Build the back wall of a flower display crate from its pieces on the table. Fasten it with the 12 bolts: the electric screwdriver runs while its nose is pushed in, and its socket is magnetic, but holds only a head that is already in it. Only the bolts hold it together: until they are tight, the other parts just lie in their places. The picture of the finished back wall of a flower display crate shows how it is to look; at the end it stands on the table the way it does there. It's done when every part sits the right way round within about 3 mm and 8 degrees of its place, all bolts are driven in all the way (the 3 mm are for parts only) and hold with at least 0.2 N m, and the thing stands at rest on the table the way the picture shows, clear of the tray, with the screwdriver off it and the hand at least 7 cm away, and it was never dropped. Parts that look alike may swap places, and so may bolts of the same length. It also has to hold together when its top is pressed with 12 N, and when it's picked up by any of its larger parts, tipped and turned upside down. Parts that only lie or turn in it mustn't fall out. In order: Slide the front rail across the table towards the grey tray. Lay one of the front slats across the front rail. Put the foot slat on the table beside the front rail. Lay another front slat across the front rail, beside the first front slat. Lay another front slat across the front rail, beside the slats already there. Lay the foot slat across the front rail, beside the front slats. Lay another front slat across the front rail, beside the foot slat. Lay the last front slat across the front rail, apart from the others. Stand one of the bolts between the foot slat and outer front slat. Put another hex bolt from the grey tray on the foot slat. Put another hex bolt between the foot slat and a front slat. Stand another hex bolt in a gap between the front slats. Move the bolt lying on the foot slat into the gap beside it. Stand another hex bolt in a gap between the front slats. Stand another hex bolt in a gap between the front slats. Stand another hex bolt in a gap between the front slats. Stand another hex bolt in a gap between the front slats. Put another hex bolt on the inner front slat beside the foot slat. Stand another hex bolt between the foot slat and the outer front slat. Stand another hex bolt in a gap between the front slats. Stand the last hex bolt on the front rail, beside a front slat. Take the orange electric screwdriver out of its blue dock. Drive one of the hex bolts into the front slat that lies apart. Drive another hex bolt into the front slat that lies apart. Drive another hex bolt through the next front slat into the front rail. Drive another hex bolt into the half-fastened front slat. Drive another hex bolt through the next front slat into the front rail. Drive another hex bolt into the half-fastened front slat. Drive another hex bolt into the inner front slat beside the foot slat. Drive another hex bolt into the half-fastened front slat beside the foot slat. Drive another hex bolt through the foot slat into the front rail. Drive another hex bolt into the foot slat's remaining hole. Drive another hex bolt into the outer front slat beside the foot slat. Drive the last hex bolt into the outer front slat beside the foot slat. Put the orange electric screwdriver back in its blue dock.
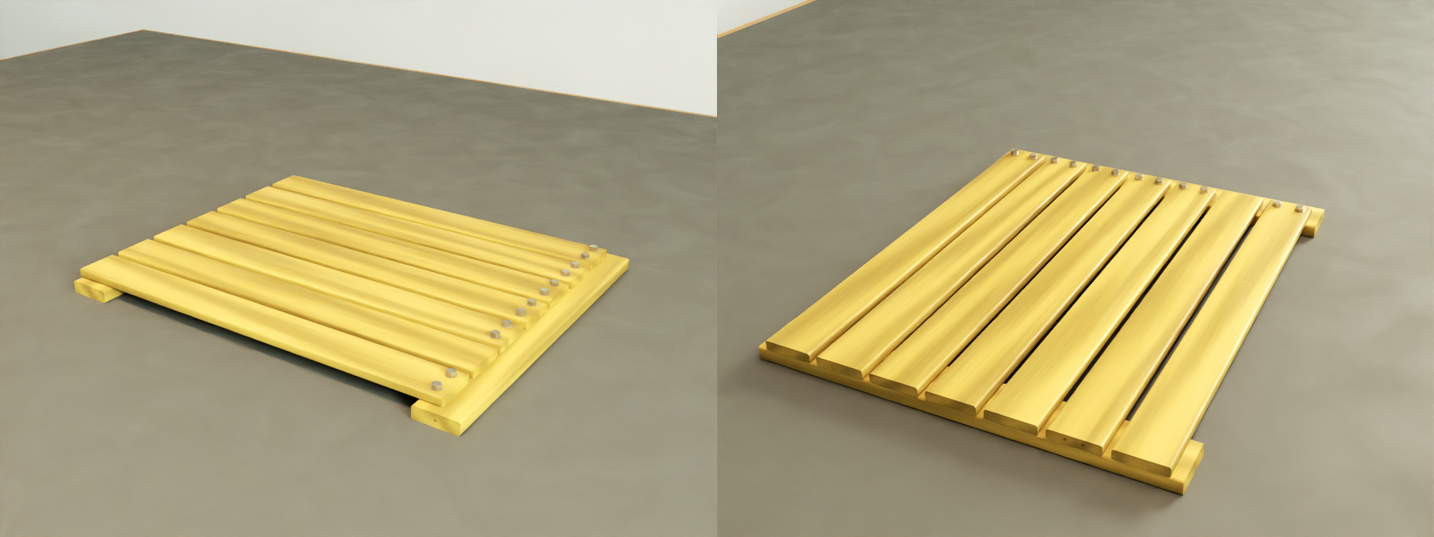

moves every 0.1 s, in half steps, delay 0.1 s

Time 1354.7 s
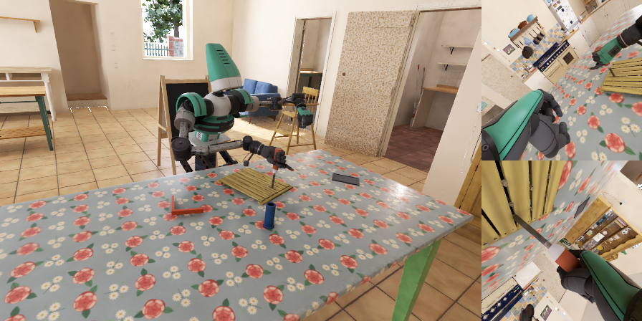C522 R555619543545507411585529545000t533578594i529610621m506534571r491530567l479528566e431615563 L594598632506596474479526594003t518466607i518440608m506457574r490460566l479461559e567584744

hold
hold
Rt500502499l500512481
hold
hold
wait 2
